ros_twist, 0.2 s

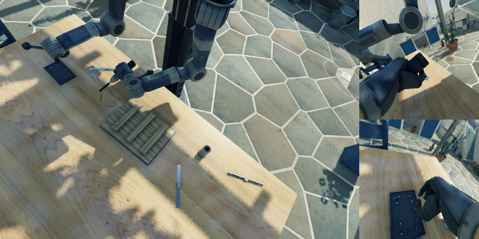R 449 -381 57, 16 -14 -98, -63 -78 1, 2, tips 17 34 106, 18 59 108, 6 43 74, -10 40 66, -22 39 60. L 249 -87 64, -34 -39 -86, 10 89 -44, 0, tips 36 -63 103, 20 -36 71, 6 -34 71, -9 -29 67, -21 -28 65. Base. Camera 665 458 907, -42 -15 -89, -63 76 17

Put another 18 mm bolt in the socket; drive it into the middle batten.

right_twist: {linear: {x: 0.005, y: -0.002, z: -0.050}, angular: {x: 0.00, y: 0.00, z: 0.00}}
right_gripper: {position: 0.001}
right_thumb: {thumb_x: 0.000, thumb_y: 0.000, thumb_z: 0.000}
right_index: {index_x: 0.000, index_y: 0.000, index_z: 0.000}
right_middle: {middle_x: 0.000, middle_y: 0.000, middle_z: 0.000}
right_ring: {ring_x: 0.000, ring_y: 0.000, ring_z: 0.000}
right_little: {little_x: 0.000, little_y: 0.000, little_z: 0.000}
left_twist: {linear: {x: 0.000, y: 0.000, z: 0.000}, angular: {x: 0.00, y: 0.00, z: 0.00}}
left_gripper: {position: 0.000}
left_thumb: {thumb_x: 0.000, thumb_y: 0.000, thumb_z: 0.000}
left_index: {index_x: 0.000, index_y: 0.000, index_z: 0.000}
left_middle: {middle_x: 0.000, middle_y: 0.000, middle_z: 0.000}
left_ring: {ring_x: 0.000, ring_y: 0.000, ring_z: 0.000}
left_little: {little_x: 0.000, little_y: 0.000, little_z: 0.000}
cmd_vel: {linear: {x: 0.000, y: 0.000}, angular: {z: 0.00}}
